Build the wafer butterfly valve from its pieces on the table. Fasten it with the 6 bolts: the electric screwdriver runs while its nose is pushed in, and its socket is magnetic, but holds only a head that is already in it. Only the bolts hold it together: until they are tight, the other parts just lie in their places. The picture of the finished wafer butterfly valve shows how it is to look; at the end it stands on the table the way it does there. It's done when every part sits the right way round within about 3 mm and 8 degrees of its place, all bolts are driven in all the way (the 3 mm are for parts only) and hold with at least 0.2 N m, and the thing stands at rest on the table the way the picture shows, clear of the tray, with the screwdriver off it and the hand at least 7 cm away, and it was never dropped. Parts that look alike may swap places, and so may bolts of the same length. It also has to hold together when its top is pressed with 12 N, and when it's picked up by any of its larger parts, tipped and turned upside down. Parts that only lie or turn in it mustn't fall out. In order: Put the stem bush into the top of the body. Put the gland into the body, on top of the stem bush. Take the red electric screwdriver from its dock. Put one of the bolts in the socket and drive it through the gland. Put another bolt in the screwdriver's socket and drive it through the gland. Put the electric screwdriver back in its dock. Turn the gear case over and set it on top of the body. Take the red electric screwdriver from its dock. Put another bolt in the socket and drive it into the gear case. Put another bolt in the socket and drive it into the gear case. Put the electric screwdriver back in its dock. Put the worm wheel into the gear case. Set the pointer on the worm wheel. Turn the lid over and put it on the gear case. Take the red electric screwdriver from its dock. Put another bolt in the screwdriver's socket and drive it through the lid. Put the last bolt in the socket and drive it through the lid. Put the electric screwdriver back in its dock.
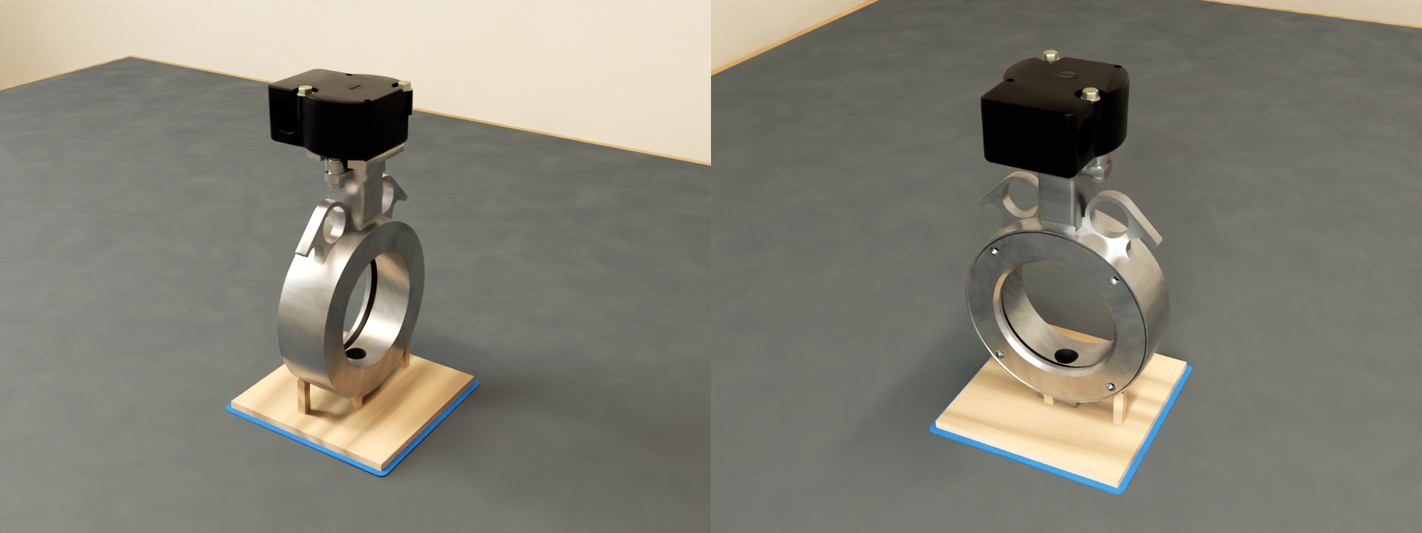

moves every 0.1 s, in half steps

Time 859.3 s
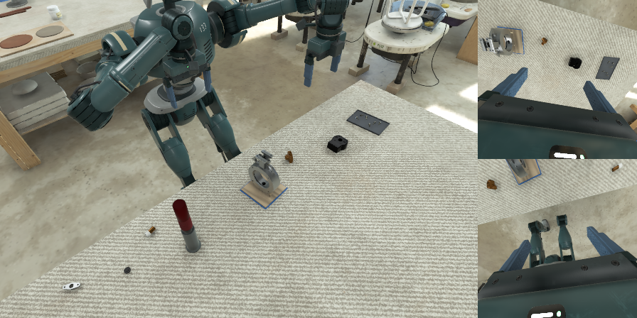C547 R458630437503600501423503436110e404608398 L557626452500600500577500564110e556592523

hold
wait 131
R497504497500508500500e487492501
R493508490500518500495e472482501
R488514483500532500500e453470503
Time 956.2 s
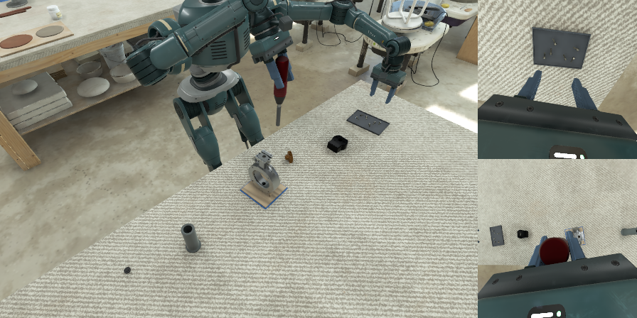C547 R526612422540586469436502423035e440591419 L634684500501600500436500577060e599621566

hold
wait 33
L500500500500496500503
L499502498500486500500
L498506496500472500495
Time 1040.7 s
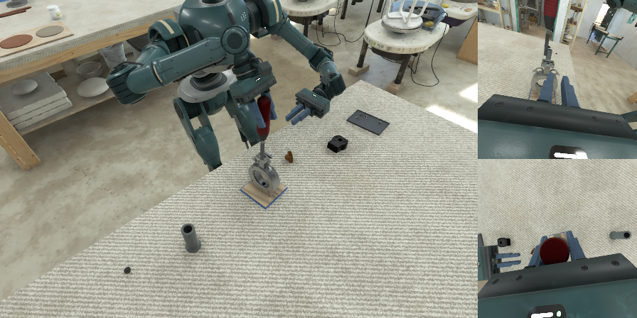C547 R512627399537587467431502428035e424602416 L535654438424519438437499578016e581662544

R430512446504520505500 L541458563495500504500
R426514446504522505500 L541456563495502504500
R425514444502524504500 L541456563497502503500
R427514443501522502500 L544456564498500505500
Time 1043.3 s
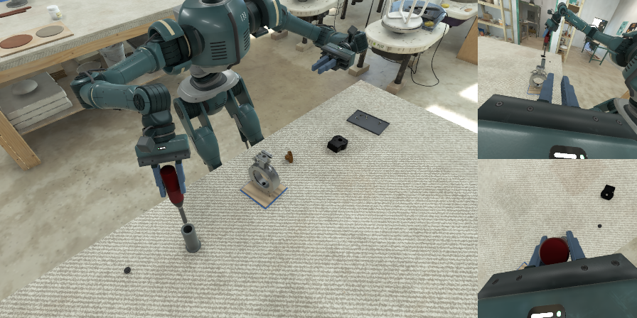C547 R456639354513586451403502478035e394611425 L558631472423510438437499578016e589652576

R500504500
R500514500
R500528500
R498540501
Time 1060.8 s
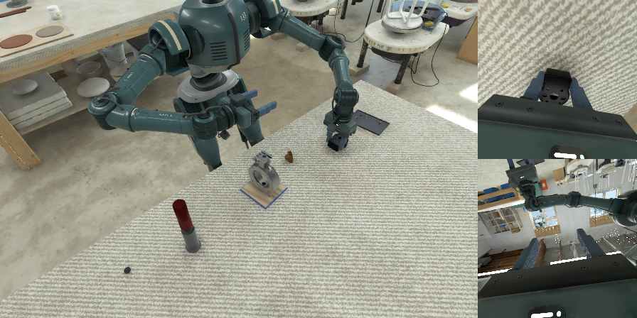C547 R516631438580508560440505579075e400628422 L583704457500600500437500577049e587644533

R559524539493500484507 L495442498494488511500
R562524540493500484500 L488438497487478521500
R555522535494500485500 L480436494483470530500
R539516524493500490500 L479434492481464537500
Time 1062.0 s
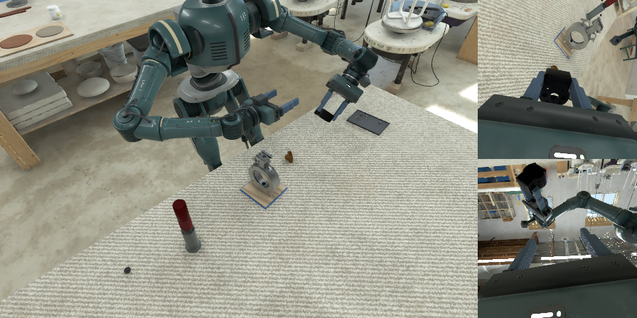C547 R532638448580501560441519578087e414638419 L565662451441566454420447527049e592647550

L443448490498478554500
R500500500500500500503 L445448489498480555500
L445448489501484556500
R500500500500500500495 L448448490501486556500
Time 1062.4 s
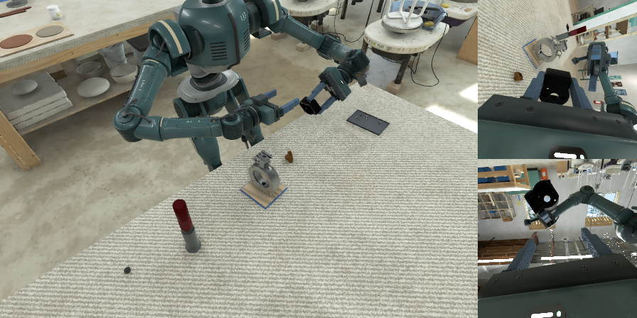C547 R532638448580501560441519578090e414638419 L553651449427538443445418517049e589653553

L448450490501490556500
L450450491502492554500
L458456494501494548500
L471468498500496535500
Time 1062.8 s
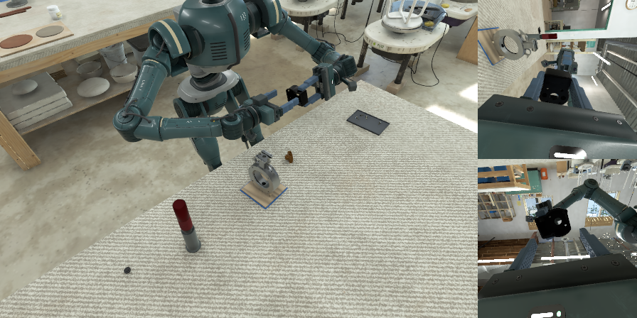C547 R532638448580501560441519578084e414638419 L543640448422507438481403513049e584661553

L484482498500500520500
hold
L497500499501500502500
hold
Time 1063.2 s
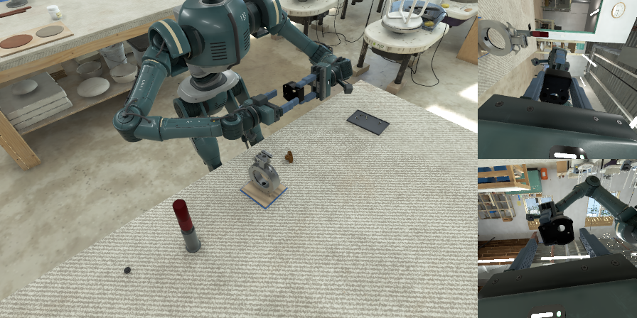C547 R532638448580501560441519578084e414638419 L541637447421500438490401512049e583663553

hold
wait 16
R501500502
R505500507
R511500510503500501500
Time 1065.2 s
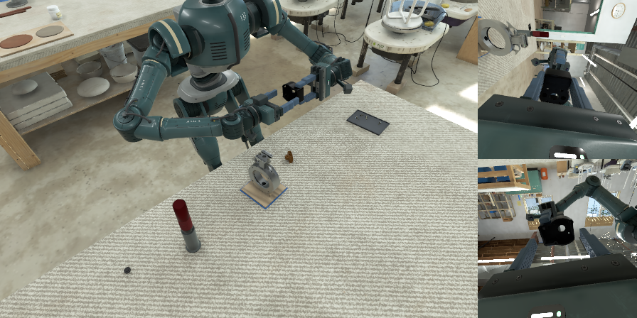C547 R533638449580501560441519579084e415638419 L540638447421500438490401512049e583663553

R517500514e515496495
R520502515501500502500
R518500516
R515500513
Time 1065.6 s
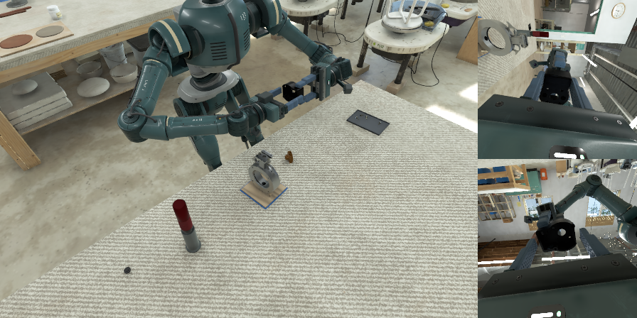C547 R537638452580501560441517579084e418638418 L541638447421500438490401512049e583663553

R510498509
R506498504
R503500501
hold
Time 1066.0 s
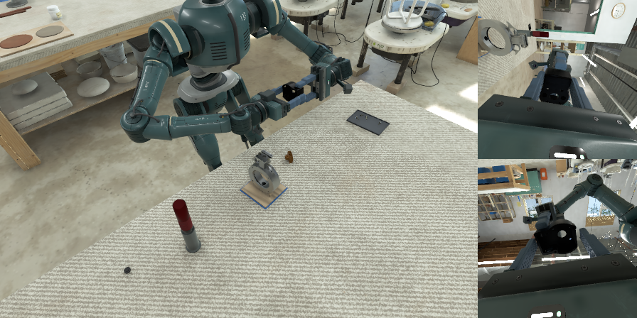C547 R538638453580501560441517579084e420638418 L540638447421500438490401512049e583663553

R500500500500500500493
hold
R500500500500500500493
R500500500500500500493
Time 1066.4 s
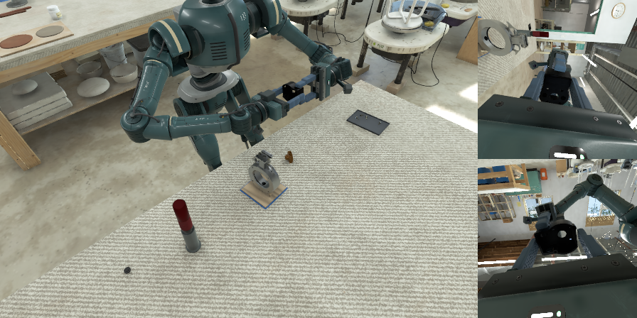C547 R538638453580501560441517579072e420638418 L540638447421500438490401512049e583663553

hold
R500500500500500500493
hold
hold
hold
R500500500500500500493
R500500500500500500504
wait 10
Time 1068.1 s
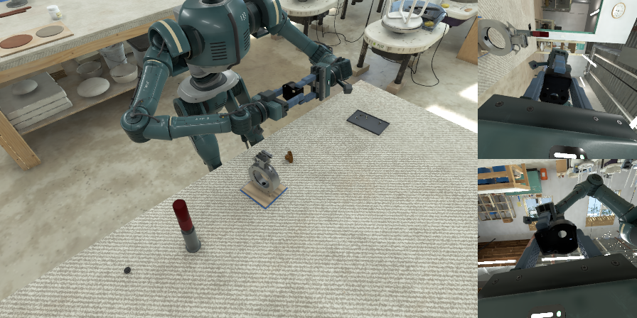C547 R539638453580501560441517579069e420638418 L540638447421501438490401512049e583663553

L500500500500500500519
hold
hold
hold
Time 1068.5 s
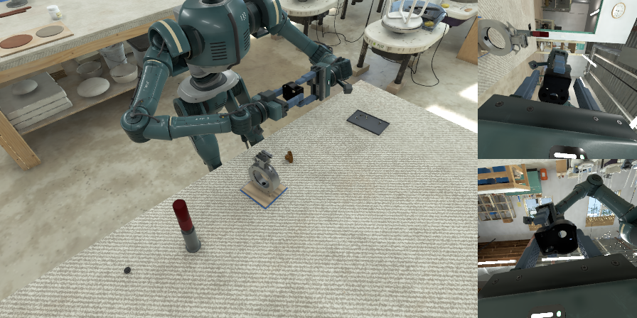C547 R539638453580502560441517579069e420638418 L541638447421501438490401512068e583663553

L501500502
R497498499 L507500506
R494498496 L515500509
R491500489502500504500 L518506507495500493500
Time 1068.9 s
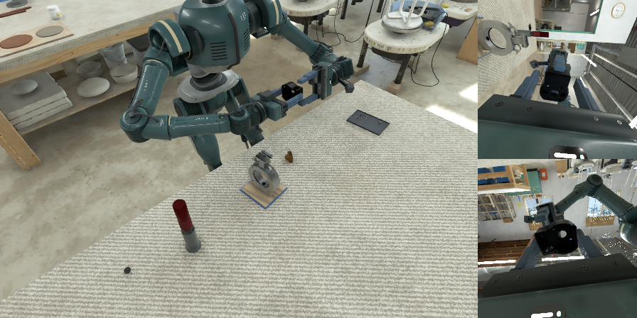C547 R538638453580502560441517579069e419638418 L543638449421501438489401513068e583663554

R488502483502502510500 L518512505490500487500
R486508478502502525500 L510524493481500476500
R483514472504504540500 L501534478471502465500
R481514467506506548500 L494542466466504458500
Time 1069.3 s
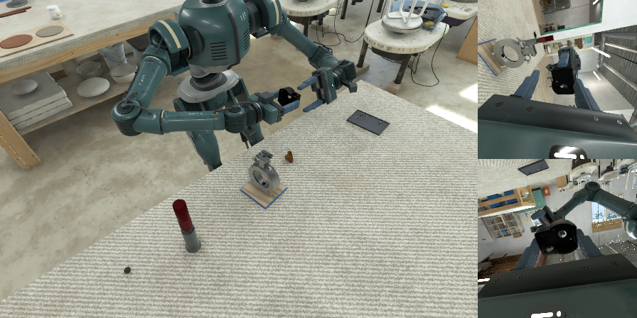C547 R534640447579518558441501581069e416630417 L544644446422507438469410530068e582664553

R480516465506508552500 L490544463465504456500
R480516465505512555500 L487546462465506456500
R480516465505514555500 L487544460464506454500
R482516464504518553500 L487542460464508454500
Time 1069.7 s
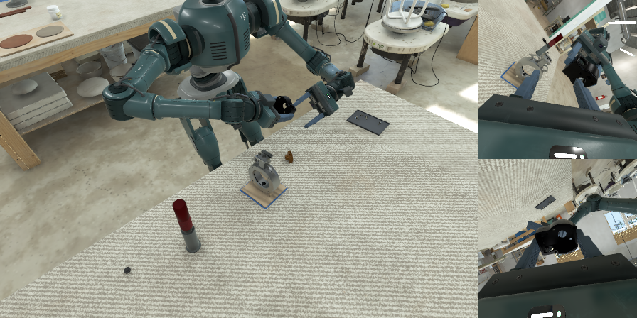C547 R530644439571547552454475585069e416615416 L541653437423516439444437554068e578666544

R482514464504520553500e514432502 L487542462465510456500
R480514465501522552500 L485538465466510458500
R477514464500526550500 L479530468468510457500
R477514464498528549500 L473524468469510459500
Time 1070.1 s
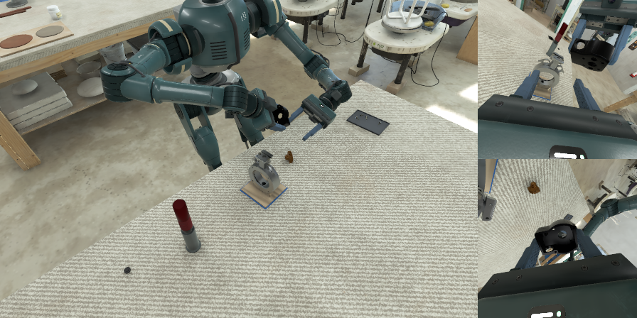C547 R526648431556572541483461591069e419601417 L537661429424526440435473571068e575666537

R478512461497530547500 L468518468470512463500
R478512461496532545500 L472514475475510469500
R476512460493534544500 L480510485484506479500
R477510462491534543500 L490504493493504490500
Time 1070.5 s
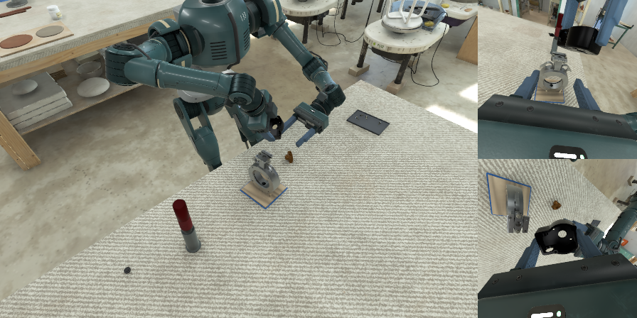C547 R520651422535590526520465592069e425591419 L531664425426531441437498578068e572665531

R479508463488536542500
R479508463487538541500e536468512 L500500500500500500500
R477508462486538537500e535480509
R477510462482538534500e531490506
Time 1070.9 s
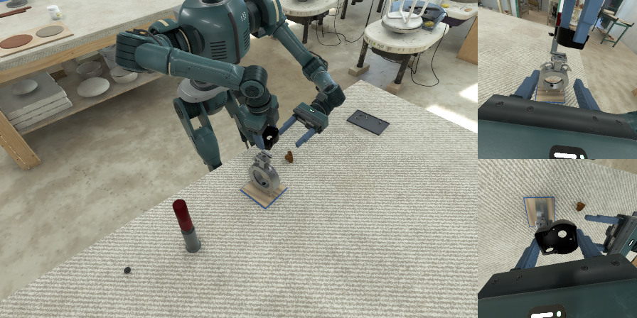C547 R515653413512599510553486583069e433583422 L531664425426531441437499578068e572665531

R478512466481536530500
R484518474486526524500e526506499
R491522484491516515500
R494522492497510508500
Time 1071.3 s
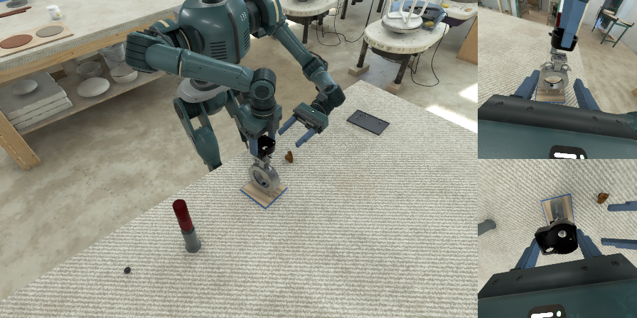C547 R511658408497600499568503573069e439584422 L531664425426531441437499578068e572665531

R499516498
R500510500
hold
hold
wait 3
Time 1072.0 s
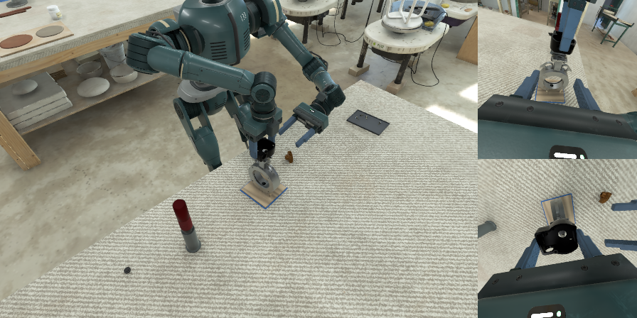C547 R511659407496600500569503572069e440585422 L531664425426531441437499578068e572665531

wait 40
R498502501
R498504501
R498506501
R498508501
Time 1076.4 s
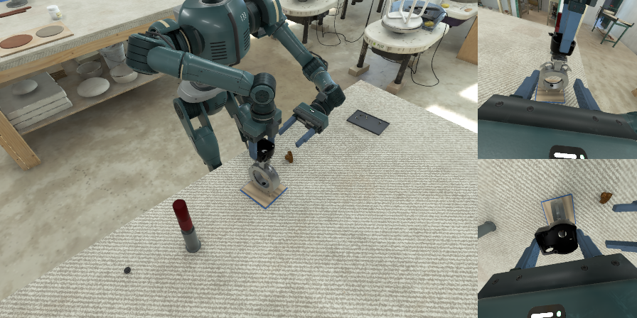C547 R511660408496600500569503572069e439585422 L531664425426531441437499578068e572665531

R500510500
R500508500
R500508500
R500508500
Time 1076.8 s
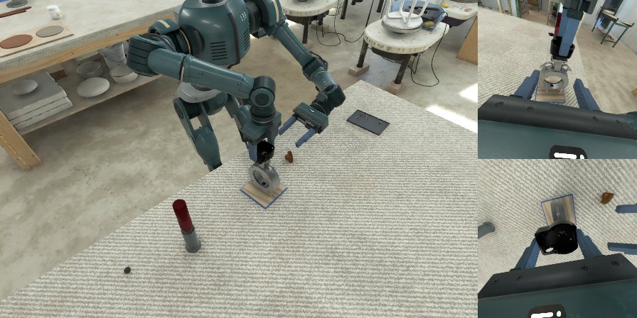C547 R511663408496600500569503572069e439586421 L531664425426531441437499578068e572665531

R502508499
R500508500
R500508500
R500506500e498514495
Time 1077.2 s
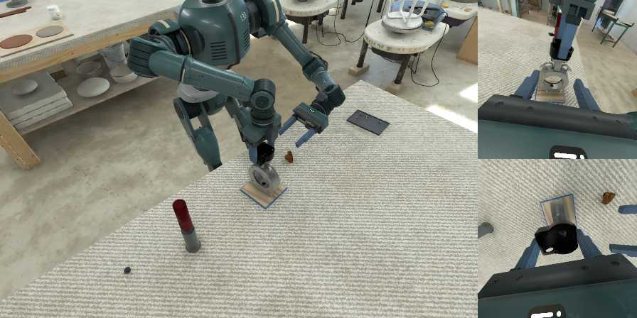C547 R511664408496600500569503572069e440587421 L531664425426531441437499578068e572665531

R500504500
hold
hold
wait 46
R502502499499500498514
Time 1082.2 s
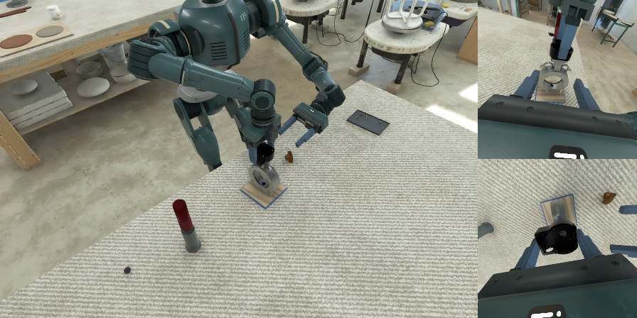C547 R511665408496600500569503572069e439588420 L531664425426531441437499578068e572665531

R502502499499500498511 L503500503
R500500500500500500500 L510496509
R500494500 L518488521
R499486498 L525480533499500503500
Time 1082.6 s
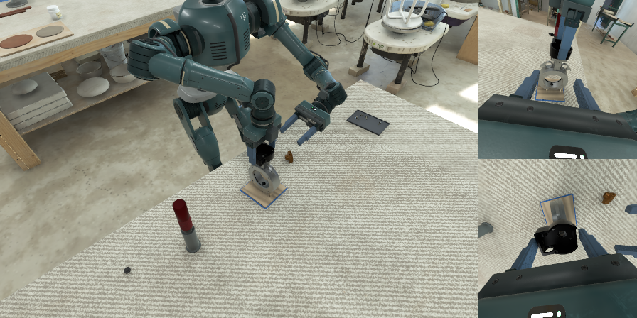C547 R511664408496600499569503573080e439588420 L533663427426531441437499578068e574665533

R497476499500498500500 L529468546495500504500
R495466498501494502500 L530458559494500507500
R485468491498482505503 L531452565492500508500
R470476483498468510500 L533450569493500510500
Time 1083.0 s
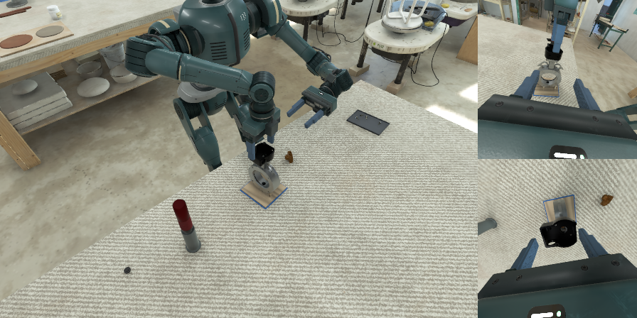C547 R509658407495600499564504577080e438586421 L540654439425526439437499577068e579665544

R459484477499456512497 L530446568495502509500
R452488471498446514494 L529446566492502508500
R449490468497442517500 L531448565492500508500
R449490468497442517500 L533450564493500510500
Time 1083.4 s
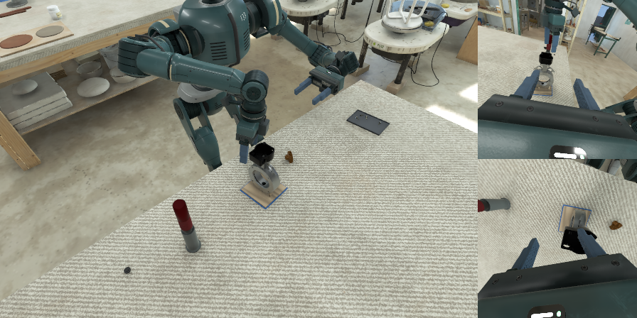C547 R499655401486599493529511595077e433586421 L547642454424518438437499577068e583664557

R449490468495442518500e477492502 L532452562493502510500
R449492468495442518497 L529454561494502507500e502496545
R450492467495442518507 L525462550496500506500
R451494465494442516500e462516497 L516474532498500505500
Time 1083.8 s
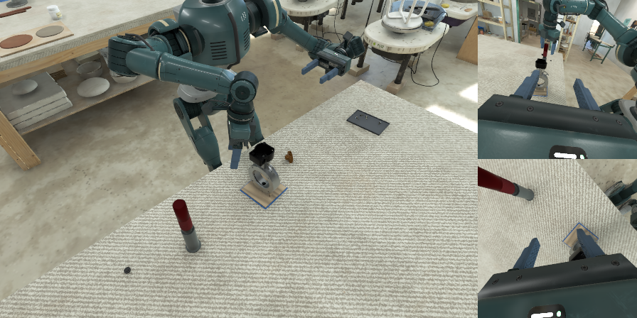C547 R488653394479596481483515597074e427586421 L554632468423511437437499577068e584662567

R453490464492442517500 L509486516497502503500
R451490465492444517500 L502496505
R451490465493442514500
R453492464493442514496
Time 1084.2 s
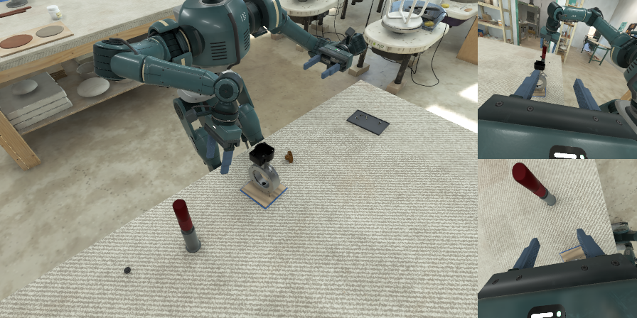C547 R477651386480592467440516579074e416588422 L555631470422509438437499578068e584662569

R456492465493442514500
R457492467493442514500e436528509
R458490469492442512500
R458490469494442511500
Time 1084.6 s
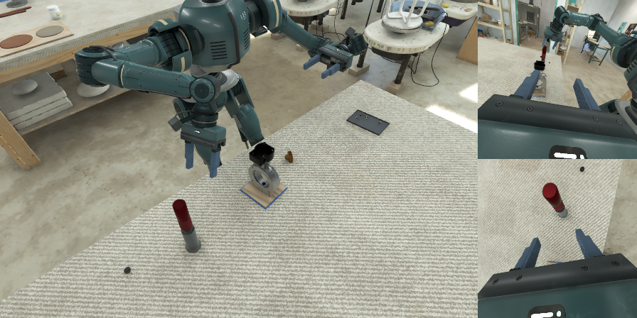C547 R467649379489588454411512544070e402594424 L555631470422509438438499578068e584662569

R459490468494440511500
R461492467495440509497e440544522
R460492470495442509507
R459492472495446509500
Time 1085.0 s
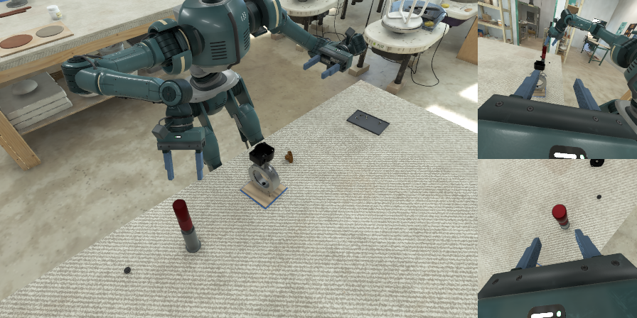C547 R458648372505586450400506500067e388602429 L555631470422509438438499578068e584662568

R469492479497456508500
R478496486500470504500
R490500491499484503500
hold
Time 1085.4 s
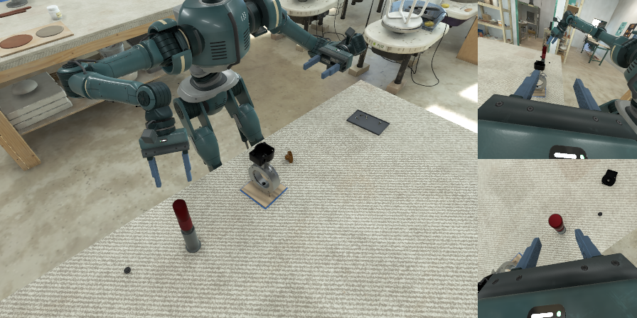C547 R452646368514586451403502475067e383607433 L555631470422509438438499578068e584662568

hold
R500500500500500500500
hold
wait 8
R500500500500500500503
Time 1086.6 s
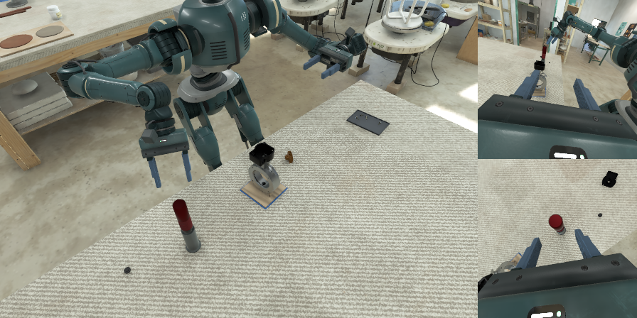C547 R452646368514586451403502475067e383607433 L555631470422509438437499578068e584662568

R501506497
R503516492500502500493
R504530485500504500500
R507544475500504500500
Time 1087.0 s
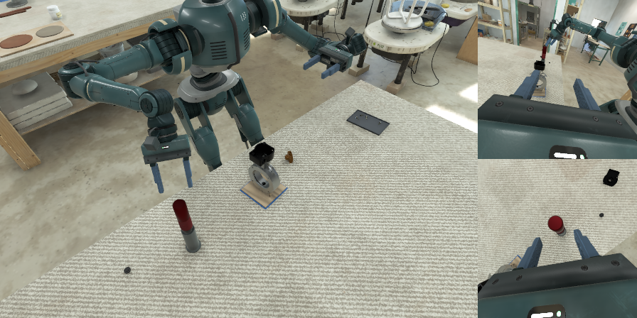C547 R453651366513586451403502477063e384607432 L555631470422509438437499578068e584662568

R507552471500504500500
R505550472500504500500
R506548473
R507546475
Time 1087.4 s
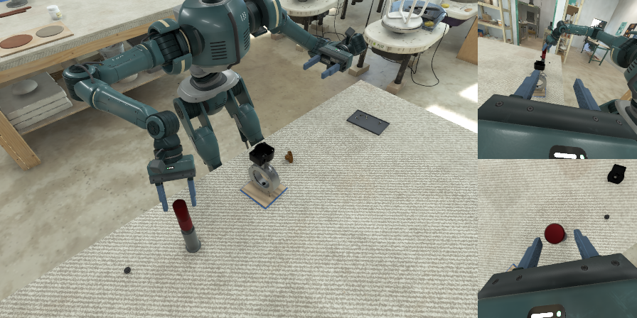C547 R454663359512586451402502479063e388607429 L555631470422509438437499578068e584662568

R505542476
R503538477
R503530481
R503522488
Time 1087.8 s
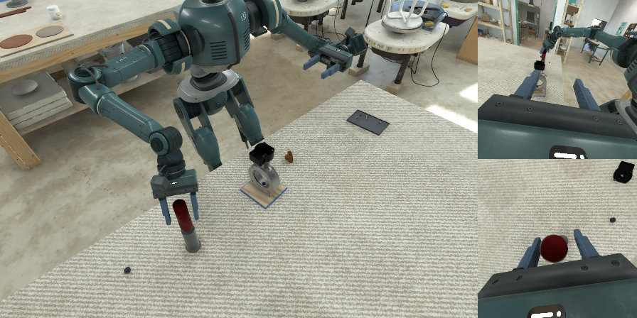C547 R455671355512586451402502479063e392608426 L555631470422509438437499578068e584662568

R502512495
hold
hold
R500500500500500500460
R500500500500500500460
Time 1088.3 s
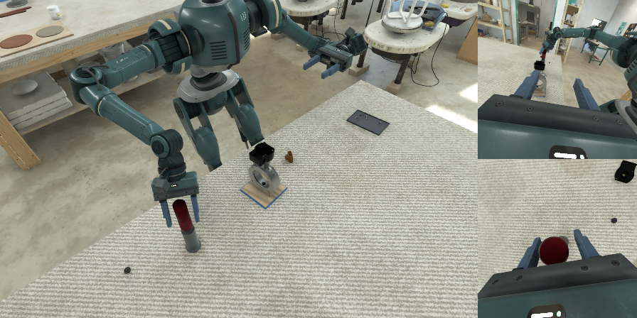C547 R455671354512586450402502479060e392608426 L555631470422509438437499578068e584662568

R500500500500500500460
R500500500500500500460
R500500500500500500460
R500500500500500500465
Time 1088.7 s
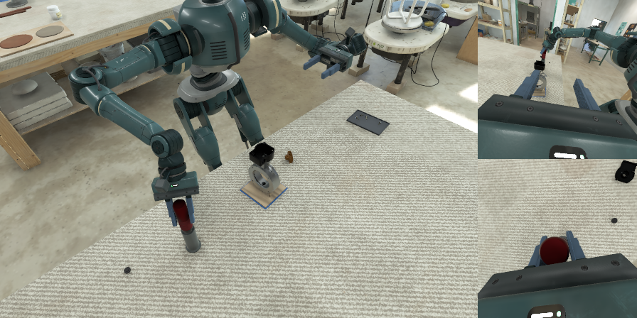C547 R456671354512586450402502479035e392608426 L555631470422509438437499578068e584662569

hold
hold
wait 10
R500496500 L504504500507498501500
R500490500 L512510501515496504496
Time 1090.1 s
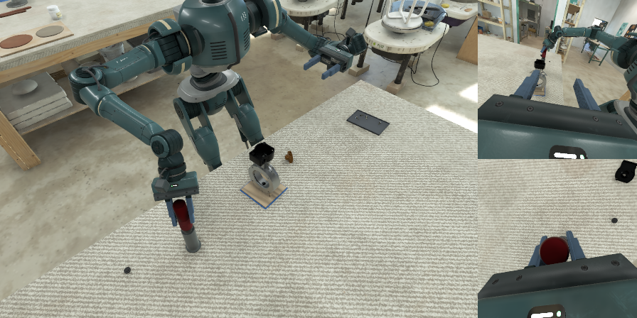C547 R456671354513586451402502479035e392608426 L556631470423511437437495577068e584662569

R500478500 L523518503527494508500
R500466500 L536528506542492510496
R503456501 L543536509551490512500
R501456502 L544540511554488513496
